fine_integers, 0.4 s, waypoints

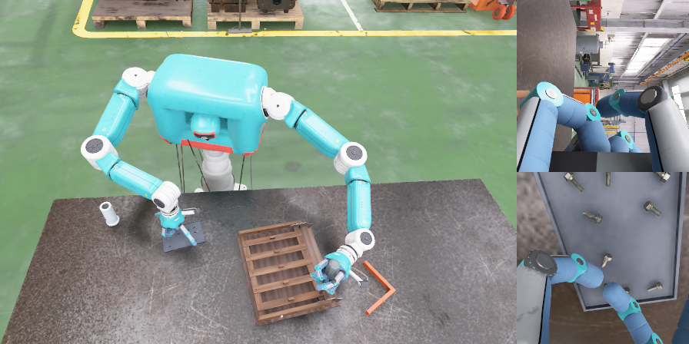R 466 -24 24, 0 0 -100, 89 -45 0, 6, tips 0 -9 111, 96 0 108, 0 10 111, -96 0 108. L 649 477 187, 83 -56 0, 41 59 69, 0, tips 0 3 115, 6 0 78, 0 -11 78, -8 0 78. Base. Camera 1047 340 1105, -65 -8 -76, -18 98 4
46562,-2355,2429,26743,16449,10,622,0,-942,11146,9619,0,10845,0,1020,11127,-9609,0,10838,64914,47708,18717,9927,12206,1318,0,0,273,11461,610,0,7841,0,-1053,7778,-758,0,7784,0,0,0

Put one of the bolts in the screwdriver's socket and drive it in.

46551,-2361,2444,26739,16441,95,674,0,-953,11157,9651,0,10809,0,1057,11127,-9598,0,10832,64907,47704,18709,9962,12272,1298,294,0,280,11463,216,0,1969,100,-2255,1716,-2108,-100,1635,-9,2,1
